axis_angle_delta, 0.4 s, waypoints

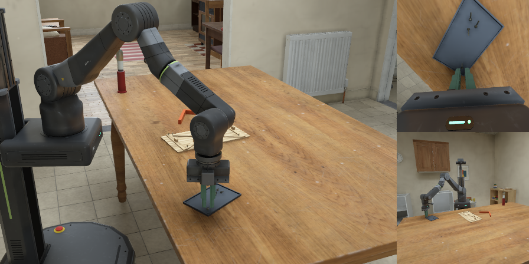R 553 -435 792, 1 -1 -100, 100 -9 1, 10. Base. Camera 490 -1420 1420, 3 92 -39, 100 -3 0

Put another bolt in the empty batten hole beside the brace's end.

position: 0.0 0.9 -0.8; rotation: 0.00 -0.05 -1.00 4.7
base: 0.0 0.0 0.0
